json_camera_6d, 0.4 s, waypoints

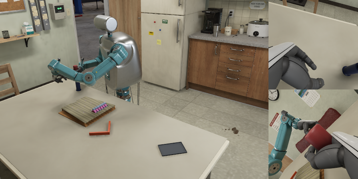R -476 -145 2001, 58 31 -75, -81 31 -50, 0, tips 34 65 102, 20 39 65, 6 39 65. L -580 -75 1879, 51 37 78, 84 -41 -36, 14, tips 15 -26 124, 15 -68 125, 7 -44 74. Base. Camera 899, -3 -90 -43
{"right": {"position": [-0.476, -0.145, 2.001], "rotation": [-0.074, -0.899, -0.431, -0.811, 0.306, -0.499], "gripper": 0.000, "thumb": [0.034, 0.065, 0.102], "index": [0.020, 0.039, 0.065], "middle": [0.006, 0.039, 0.065]}, "left": {"position": [-0.580, -0.075, 1.879], "rotation": [-0.187, -0.835, 0.517, 0.837, -0.412, -0.361], "gripper": 0.014, "thumb": [0.015, -0.026, 0.124], "index": [0.015, -0.068, 0.125], "middle": [0.007, -0.044, 0.074]}, "base": [0.000, 0.000, 0.000]}

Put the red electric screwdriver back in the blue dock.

{"right": {"position": [-0.476, -0.135, 2.005], "rotation": [-0.070, -0.898, -0.435, -0.811, 0.305, -0.499], "gripper": 0.000, "thumb": [0.034, 0.066, 0.102], "index": [0.021, 0.048, 0.058], "middle": [0.005, 0.047, 0.057]}, "left": {"position": [-0.579, -0.075, 1.879], "rotation": [-0.187, -0.835, 0.517, 0.837, -0.412, -0.362], "gripper": 0.014, "thumb": [0.015, -0.027, 0.124], "index": [0.015, -0.068, 0.125], "middle": [0.006, -0.044, 0.074]}, "base": [0.000, 0.000, 0.000]}
